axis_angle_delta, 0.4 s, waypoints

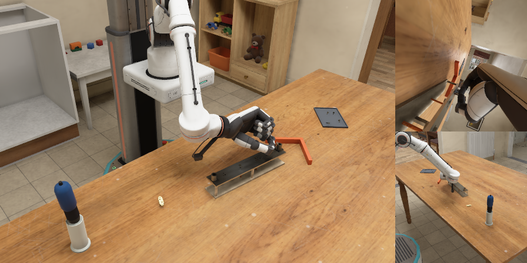R 701 -76 70, 80 46 -39, -50 87 0, 0, tips 24 58 154, 27 74 157, 9 63 92, -14 60 82, -30 58 75. Base. Camera 1179 -887 717, -60 58 -55, 69 72 1

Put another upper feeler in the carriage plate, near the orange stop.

position: 0.4 0.2 0.0; rotation: 0.91 -0.41 0.02 0.1; thumb: 0.2 0.4 -0.2; index: 0.0 -0.3 -0.2; middle: 0.0 0.0 0.0; ring: 0.0 0.0 -0.1; little: 0.0 0.0 0.0
base: 0.0 0.0 0.0
